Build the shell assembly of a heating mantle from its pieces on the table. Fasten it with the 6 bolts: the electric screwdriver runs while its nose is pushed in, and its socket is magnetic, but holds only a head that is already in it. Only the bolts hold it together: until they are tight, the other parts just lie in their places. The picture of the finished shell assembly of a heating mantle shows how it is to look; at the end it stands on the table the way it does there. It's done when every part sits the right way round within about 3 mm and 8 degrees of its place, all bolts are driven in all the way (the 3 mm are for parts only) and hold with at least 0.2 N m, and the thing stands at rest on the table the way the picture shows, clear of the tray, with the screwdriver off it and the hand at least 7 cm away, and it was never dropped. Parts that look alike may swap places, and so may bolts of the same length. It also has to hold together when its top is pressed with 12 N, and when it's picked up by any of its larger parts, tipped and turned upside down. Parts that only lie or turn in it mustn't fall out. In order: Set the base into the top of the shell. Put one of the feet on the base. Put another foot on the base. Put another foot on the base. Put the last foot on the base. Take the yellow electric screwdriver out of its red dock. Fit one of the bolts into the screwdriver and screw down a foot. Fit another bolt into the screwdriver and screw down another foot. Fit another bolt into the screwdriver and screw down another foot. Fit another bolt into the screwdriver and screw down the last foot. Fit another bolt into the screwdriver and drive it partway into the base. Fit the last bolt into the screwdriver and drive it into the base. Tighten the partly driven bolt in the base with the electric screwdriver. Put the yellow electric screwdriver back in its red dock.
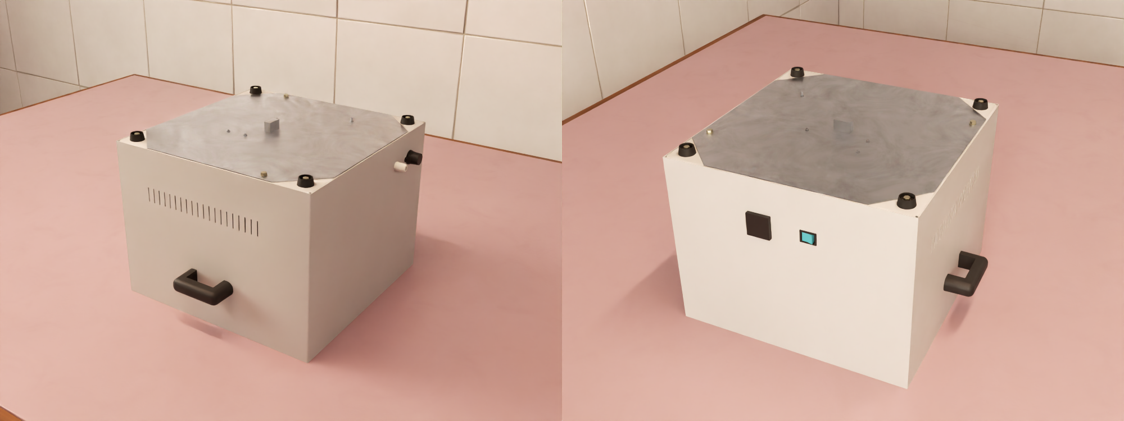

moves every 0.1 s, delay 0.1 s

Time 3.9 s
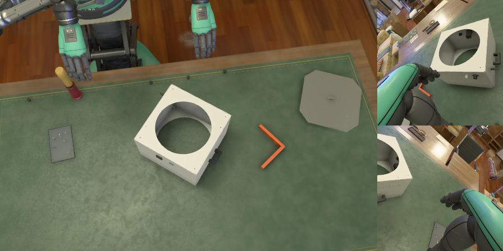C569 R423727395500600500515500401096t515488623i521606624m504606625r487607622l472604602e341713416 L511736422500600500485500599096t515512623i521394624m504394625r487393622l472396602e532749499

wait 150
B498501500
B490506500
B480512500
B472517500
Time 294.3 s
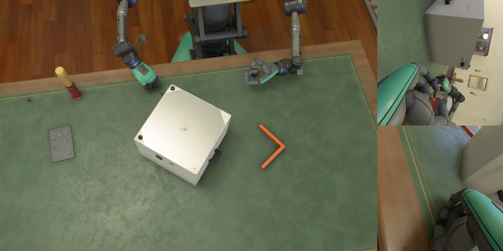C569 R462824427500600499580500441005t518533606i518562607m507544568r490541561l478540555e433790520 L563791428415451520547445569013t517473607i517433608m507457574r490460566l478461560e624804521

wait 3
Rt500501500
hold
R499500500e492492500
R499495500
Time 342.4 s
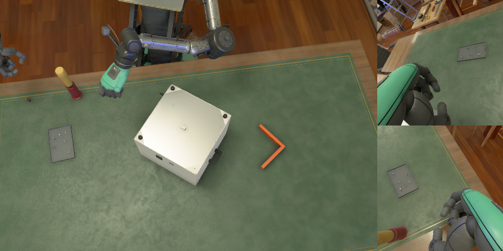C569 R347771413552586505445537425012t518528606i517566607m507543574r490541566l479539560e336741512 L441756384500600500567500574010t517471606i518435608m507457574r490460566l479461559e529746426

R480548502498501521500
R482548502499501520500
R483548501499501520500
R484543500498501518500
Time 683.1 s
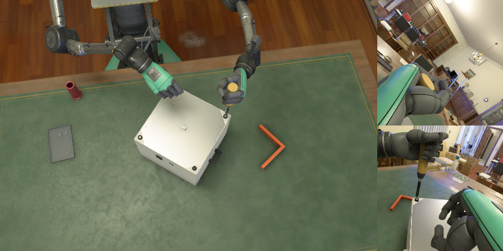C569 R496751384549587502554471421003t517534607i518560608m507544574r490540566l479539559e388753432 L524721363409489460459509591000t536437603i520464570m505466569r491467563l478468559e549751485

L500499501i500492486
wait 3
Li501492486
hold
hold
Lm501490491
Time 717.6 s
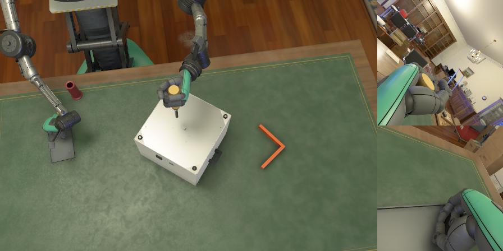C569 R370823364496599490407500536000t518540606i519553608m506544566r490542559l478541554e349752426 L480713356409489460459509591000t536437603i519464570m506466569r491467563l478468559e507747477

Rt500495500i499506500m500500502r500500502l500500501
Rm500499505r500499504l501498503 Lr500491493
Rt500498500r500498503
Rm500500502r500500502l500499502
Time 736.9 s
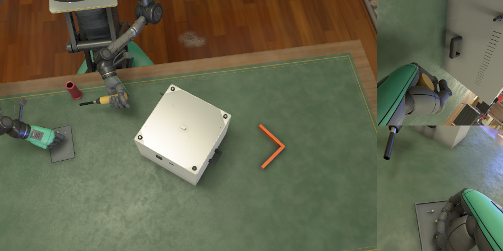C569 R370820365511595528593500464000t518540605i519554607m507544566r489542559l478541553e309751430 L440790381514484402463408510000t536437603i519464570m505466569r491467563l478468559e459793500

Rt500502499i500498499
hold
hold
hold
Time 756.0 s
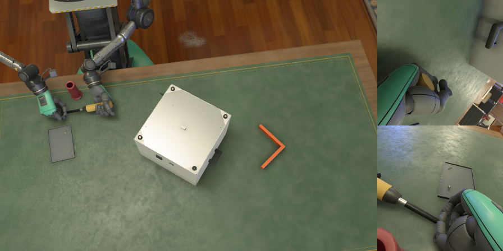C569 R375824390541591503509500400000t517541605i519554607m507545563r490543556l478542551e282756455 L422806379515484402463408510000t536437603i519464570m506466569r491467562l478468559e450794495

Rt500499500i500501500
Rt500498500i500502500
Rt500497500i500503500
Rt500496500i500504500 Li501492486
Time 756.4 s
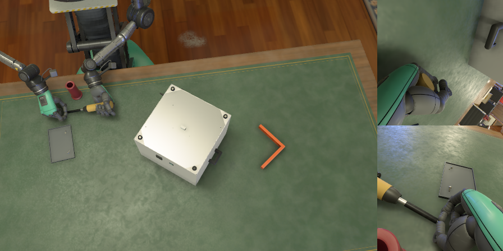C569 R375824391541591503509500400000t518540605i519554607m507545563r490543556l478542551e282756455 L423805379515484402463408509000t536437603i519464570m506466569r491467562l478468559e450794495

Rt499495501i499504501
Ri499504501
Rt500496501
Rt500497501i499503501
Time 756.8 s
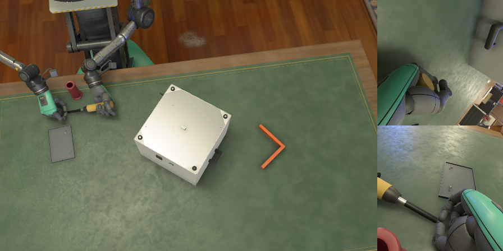C569 R375824391541591503509500400000t517536605i519558607m507545563r490543556l478542551e282756455 L423805379515484402463408509000t536437603i519464570m506466569r491467562l478468559e450794495

Rt500497501
Rt499498501
R499500500 L501499500
R498497500 L502498500r499491493
R497494500 L502496500
R497490500t500501500m500500502r500499501l500499501 L503493500
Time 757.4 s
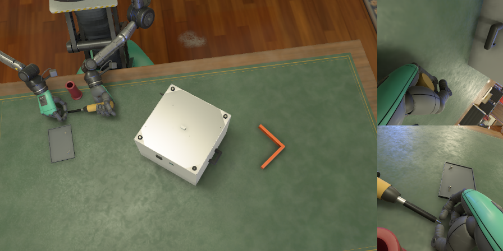C569 R374823391541591504509500400003t517534606i518560607m507545563r490543556l478542551e281755455 L423805379515484402463408509000t536437603i519464570m506466569r491467562l478468559e451794495

R496488500i500499500m500499505r500499502l500500503 L504491501
R495487500t501501500m500498507r500498506l501498505 L504491501i502492487
R496489500m499499507r500499504l501499503 L502493500500500501500
Rm499500506r500497504l501498505 L501496500r500491493
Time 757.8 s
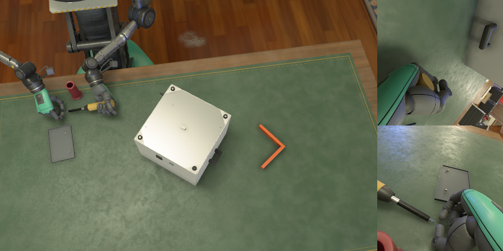C569 R373819391541591503509500400001t517535606i518559608m507543569r490541560l478540555e279752456 L425802379515484402463408509000t536437603i520464570m506466569r490467563l478468559e451794495

Rm500500502r500499505l501499504
Rm500500502
hold
Rm500501502
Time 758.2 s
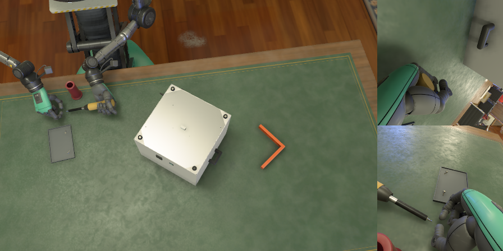C569 R372818390541591503509500400001t518535606i518559608m506543573r490540565l479539559e279752456 L425802379515484402463408510000t536437603i520464570m506466569r491467563l478468559e452794496

Rr500500501
Li501492487
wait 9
Lm499490491
hold
hold
Ll500492491
hold
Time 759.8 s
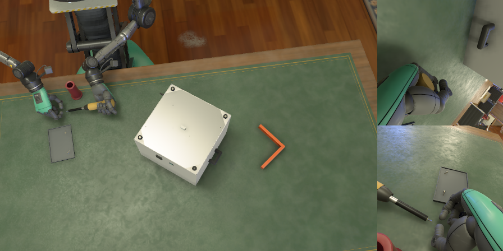C569 R372818390541591503509500400002t518535606i518559608m506544574r490540566l479539559e279752456 L425802379515484402463408510000t536437603i520464570m505466569r491467563l478468559e451794496

hold
Lm500490491
hold
Lr500492492
Li501492486l500492490
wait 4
Lm500490491
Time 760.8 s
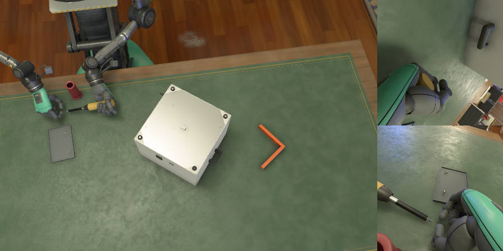C569 R372818390541591503509500400002t518535606i518559608m506544574r490540566l479539559e279752456 L425802379515484402463408510000t536437603i520464570m505466569r491467562l478468559e451794496

hold
hold
Lr500491493
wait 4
Lm501490491
hold
hold
Ll500492489
hold
Lm500490491
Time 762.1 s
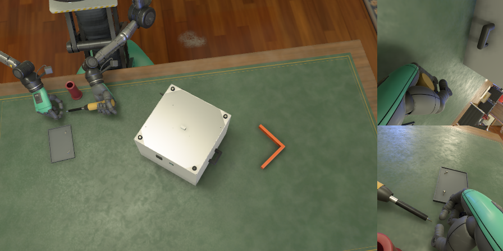C569 R372818390541591503509500400002t518535606i518559608m506544574r490540566l479539559e279752456 L425802379515484402463408510000t536437603i520464570m506466569r491467563l478468559e451794496

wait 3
Lm499489491
R500496500 L500495500
R501491499 L500488499501500500500
R505483496499499500500 L503478491500501496500e503497488
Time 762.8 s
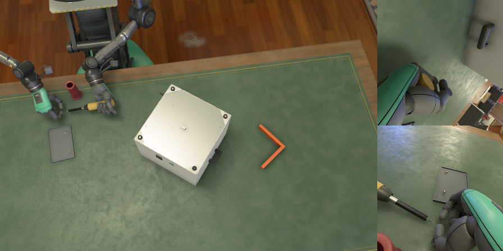C569 R372817390541591503509500400002t518535606i518559608m506544574r490540566l479539559e279751456 L425801379515484402463408510000t536437603i520464570m505466569r491467563l478468559e451794495

R512474491498498500500 L507468480499502490500
R518469486497497499500 L511461472499503485500
R521469483496496499500 L511459469499504483500
R522469482496496499500 L511458469499504483500e511488470
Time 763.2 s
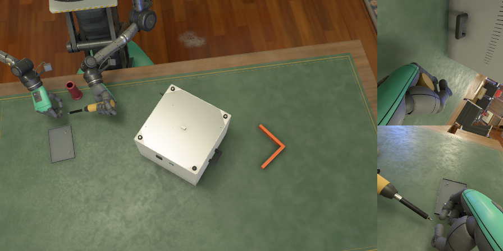C569 R378807386541591502512497401002t518535606i518559608m506544574r490540566l479539559e282751451 L428787370508481402448415512000t536437603i520464570m505466569r491467563l478468559e454791485

R522468482496497499500 L511459470499504484500
R522469483496497499500 L511459471499504484500
R522469483496497499500e514496481 L511458471499504483500
R522469483496496499500 L512456470499503483500
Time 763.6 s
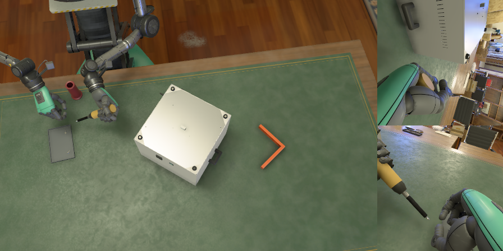C569 R387794379543590499517491402002t518535606i518559608m506544574r490540566l479539559e288750444 L432770358497478402430431517000t536437603i520464570m505466569r491467563l478468559e458785473

R522470483496496499500 L513457469499503483500e513479472
R522470483496497499500 L513458469499504483500
R522470482495497499500 L513458469499504483500l501492490
R521470482495497499500 L513458470499504483500i500492487
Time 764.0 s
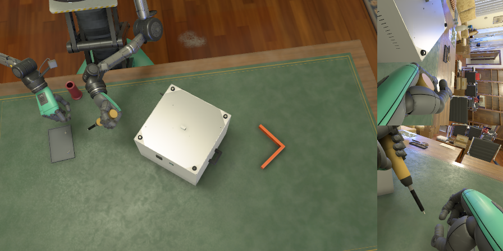C569 R397781371544590496521485403002t518535606i518559608m506544574r490540566l479539559e296748436 L437752344487478403416451523000t536437603i520464570m505466569r491467563l478468559e463776462

R521470483496497499500 L512458471499504483500
R521469483496496499500 L511458471499504483500m500490491e511471478
R521469483496496499500 L510458469499504483500i501492487
R521469483496497499500 L511458468499504483500
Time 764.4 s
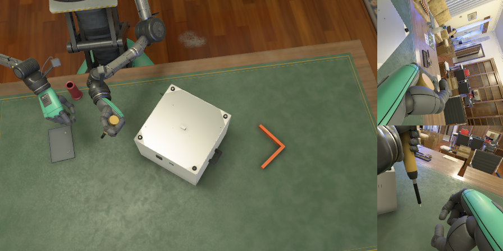C569 R405770365545589494526480405002t518535606i518559608m506544574r490540566l479539559e302746431 L442737333477480405408471527000t536437603i519464570m505466569r491467563l478468559e466767455

R522469484496497499500 L510459469499504483500
R521470484496497499500e521486486 L510461471499504484500l500492490
R518473485496497499500 L509465474499503486500
R514478489496498499500 L508472480500502488500
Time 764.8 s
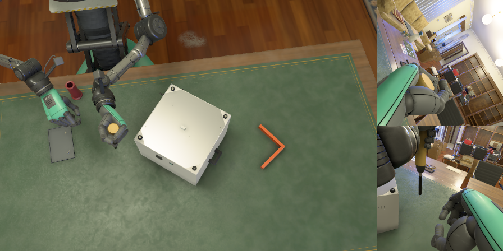C569 R415756356547588491531474408002t518535606i518559608m506544574r490540566l479539559e313740424 L446719319467485407406498534000t536437603i519464570m505466569r491467563l478468559e468751444

R509485493 L506481488500502492500
R504492497 L503489494500501496500
R501496499
hold
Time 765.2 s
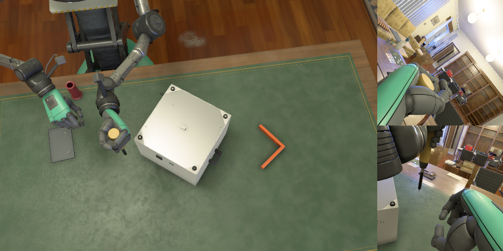C569 R419751354547587489532472409002t518535606i518559608m506544574r490540566l479539559e316738423 L449712314464488407407508535000t536437603i519464570m505466569r491467563l478468559e467746442

L499500501501500500500m501489491
R500500501500499500500
L500499501501500499500
hold
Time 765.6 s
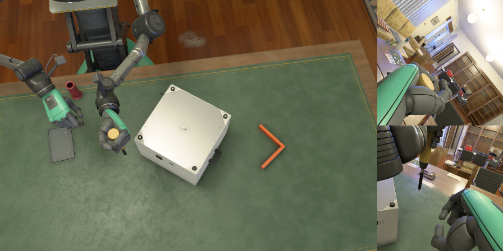C569 R419751354548587489532472410002t518535606i518559608m506544574r490540566l479539559e316738423 L449712314464488407407507535000t536437603i519464570m506466569r491467563l478468559e467746442

hold
Li502492487
Lm500489491r499492492
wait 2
Lm499489491
hold
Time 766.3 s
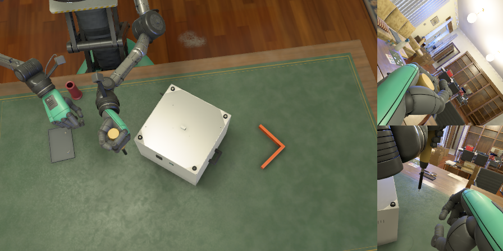C569 R419751354548587490532472410002t518535606i518559608m506544574r490540566l479539559e316738423 L449712314464489407407508535000t536437603i520464570m505466569r490467562l478468559e467746442

Li501492487
Lr500491493
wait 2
B500502500
Ll500492491 B500510500
B500523500
B500536500
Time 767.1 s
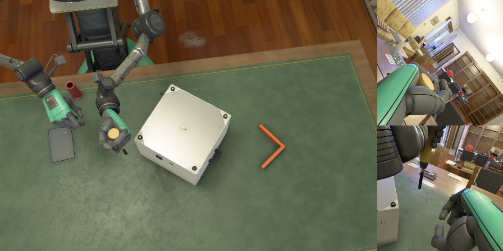C569 R420751354548587490532472410002t518535606i518559608m506544574r490540566l479539559e321738423 L450712314464489407407508535000t536437603i520464570m505466569r491467563l478468559e472746443

B500546500
B500553500
B500557500
Lm500490491l501492490 B500556500
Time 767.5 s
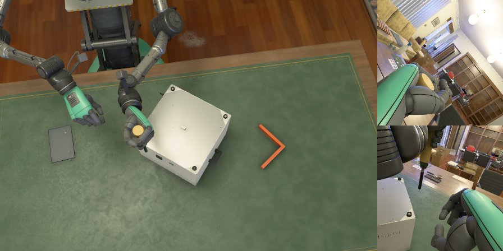C569 R441751357548587490532472410002t518535606i518559608m506544574r490540566l479539559e342738427 L471712317464489407407508535000t536437603i520464570m505465569r491467563l478468559e493746446

B500551500
B500543500
B500533500
B500520500
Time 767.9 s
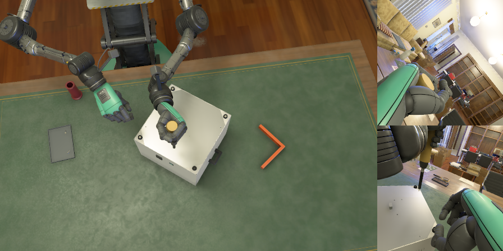C569 R462751360547588490532472410002t518535606i518559608m506544574r490540566l479539559e360738429 L492712320464489407407507535000t536437603i520464570m505466569r491467563l478468559e511746449

B502508500
B507504500
B516506500
B523510500
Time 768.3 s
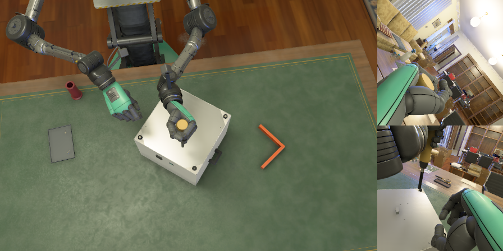C569 R464751359548587489532471410002t518535606i518559608m506544574r490540566l479539559e363738427 L494711320464489407407508536000t536437603i520464570m505466569r491467563l478468559e514746446

Ll500492490 B527512500
B527513500
Lm501490491 B525511500
B518508500
